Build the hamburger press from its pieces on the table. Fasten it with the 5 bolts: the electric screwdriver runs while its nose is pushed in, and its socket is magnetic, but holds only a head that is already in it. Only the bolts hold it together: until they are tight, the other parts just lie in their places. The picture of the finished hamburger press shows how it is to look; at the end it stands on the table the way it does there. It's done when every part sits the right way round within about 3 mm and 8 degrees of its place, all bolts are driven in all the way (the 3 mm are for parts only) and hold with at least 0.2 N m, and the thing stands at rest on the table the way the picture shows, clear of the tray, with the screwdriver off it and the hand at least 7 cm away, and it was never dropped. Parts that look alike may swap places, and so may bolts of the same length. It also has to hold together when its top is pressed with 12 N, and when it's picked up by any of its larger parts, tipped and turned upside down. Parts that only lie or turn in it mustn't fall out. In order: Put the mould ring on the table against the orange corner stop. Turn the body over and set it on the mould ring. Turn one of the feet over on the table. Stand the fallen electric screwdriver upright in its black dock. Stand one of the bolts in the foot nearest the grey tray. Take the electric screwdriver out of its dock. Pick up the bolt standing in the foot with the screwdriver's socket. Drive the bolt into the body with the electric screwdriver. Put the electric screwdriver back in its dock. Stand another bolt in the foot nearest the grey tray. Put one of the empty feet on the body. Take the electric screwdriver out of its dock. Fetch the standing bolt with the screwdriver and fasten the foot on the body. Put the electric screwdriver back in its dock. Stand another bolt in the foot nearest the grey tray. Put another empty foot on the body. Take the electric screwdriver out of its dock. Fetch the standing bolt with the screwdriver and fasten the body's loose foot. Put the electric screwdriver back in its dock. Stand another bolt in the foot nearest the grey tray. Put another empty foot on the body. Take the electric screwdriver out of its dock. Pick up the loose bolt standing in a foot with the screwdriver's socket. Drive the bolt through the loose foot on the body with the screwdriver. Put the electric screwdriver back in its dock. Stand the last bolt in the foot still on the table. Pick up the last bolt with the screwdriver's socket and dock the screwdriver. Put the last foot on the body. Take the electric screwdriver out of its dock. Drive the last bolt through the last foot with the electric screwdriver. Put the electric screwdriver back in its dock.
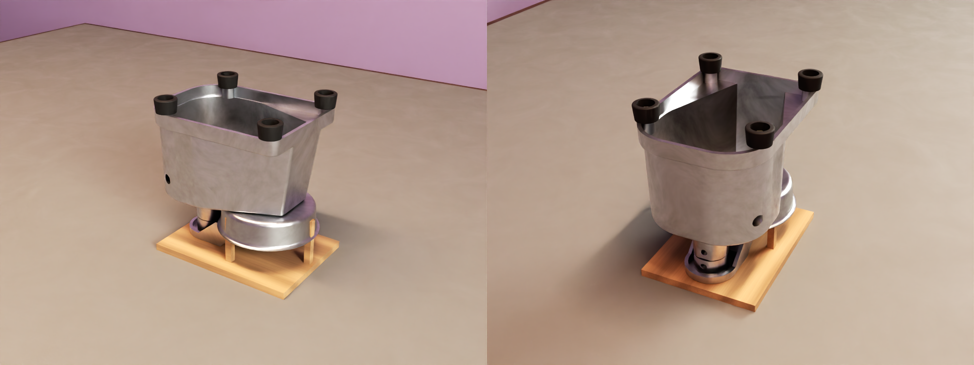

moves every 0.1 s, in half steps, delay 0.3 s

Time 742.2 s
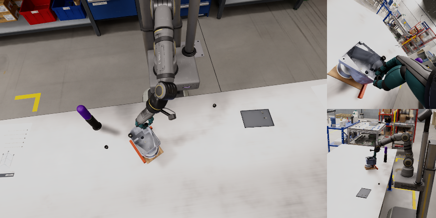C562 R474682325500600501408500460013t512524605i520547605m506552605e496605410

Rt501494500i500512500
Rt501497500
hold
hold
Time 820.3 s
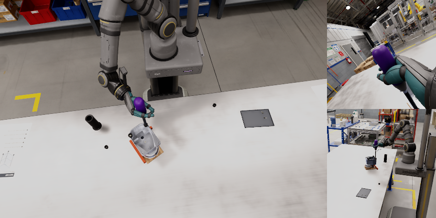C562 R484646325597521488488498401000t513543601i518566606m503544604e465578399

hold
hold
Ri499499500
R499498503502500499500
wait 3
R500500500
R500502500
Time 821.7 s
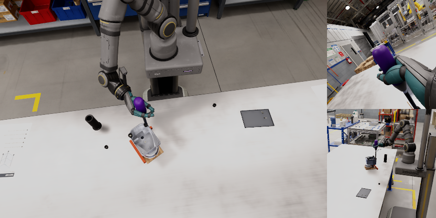C562 R484646326597520488488499401000t513543601i517566605m503544604e465578399

R499504498i501499500
R499498498
Rt499505499
hold
Rt499505498m501498500
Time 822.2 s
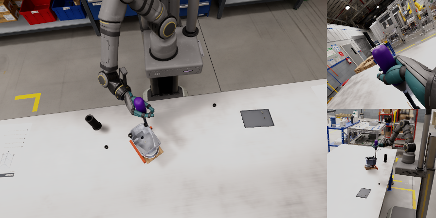C562 R484647326597520488488498401000t513543601i517566605m503544604e465578399

hold
hold
hold
R500502500
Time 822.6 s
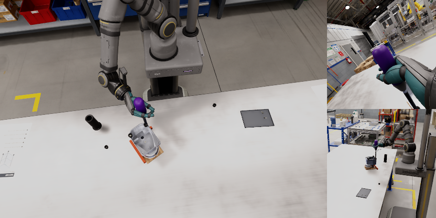C562 R484647326597520488488499401001t513542602i517566605m503544604e465578399

R500506500500500500500
R500510500
R499512498499500498500
hold
hold
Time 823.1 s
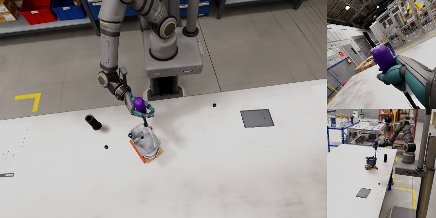C562 R484647326597520488488498401000t513542602i518566605m504545605e465578399

hold
R502504499
R502500499502500499500
R502496499
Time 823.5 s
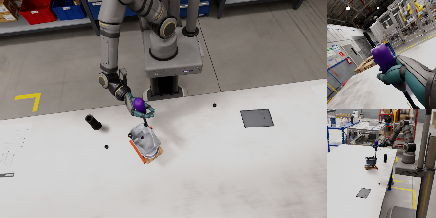C562 R484648326597520488488498401000t514542602i518566605m504545605e464579398

R500494500
R500496500502500499500
Rt499505498
Rm500497498
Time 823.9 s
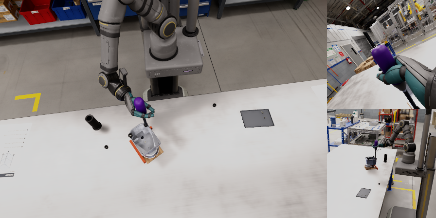C562 R484647326597520488488498401000t514542602i518566605m504545605e464579398

hold
hold
hold
hold
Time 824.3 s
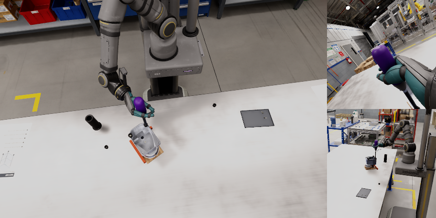C562 R484647326597520488489498401000t513542602i518566605m504545605e465578399

hold
hold
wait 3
R500498500
R500494500
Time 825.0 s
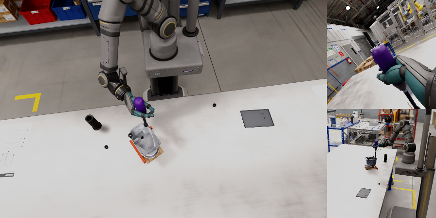C562 R484647326597520488488498401000t514542602i518566605m504544604e465578399

hold
R500494500t500505498
hold
R500496500501500502500
hold
Rm500497500
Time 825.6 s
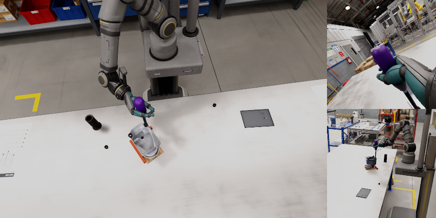C562 R484646326597520488488499401000t513542602i518566605m504544604e465578399

hold
hold
hold
Rm500497498
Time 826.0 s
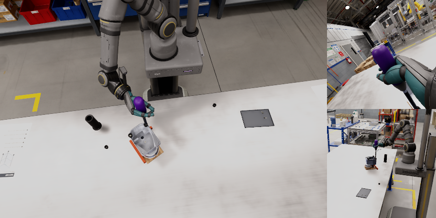C562 R484646326597520488488499401000t514542602i518566605m504544604e465578399

R499500498
R496500497
R495500496
R496498497
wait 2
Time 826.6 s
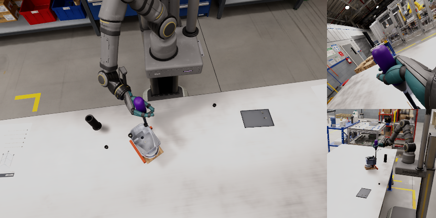C562 R484646326597520488488499401000t514542602i518566605m504544604e465578399

R499500498
R499502498
R499504498
hold
R502502499
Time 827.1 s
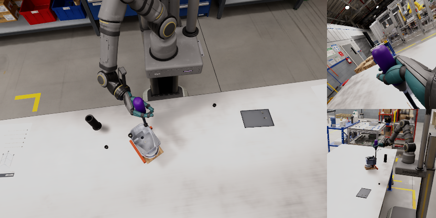C562 R483646325597520488488499401000t514542602i518566605m504544604e465578399

R502502499
R500498500
hold
hold
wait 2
